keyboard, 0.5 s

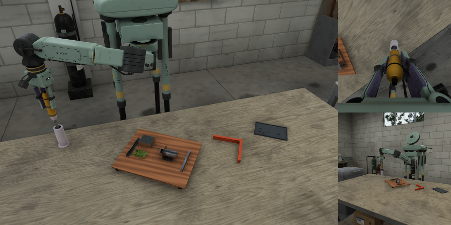R -495 552 845, 0 100 0, -91 0 40, 29. Base. Camera 779, -1 58 81, 100 1 0

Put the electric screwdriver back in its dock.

> d3 f43 w1 x29
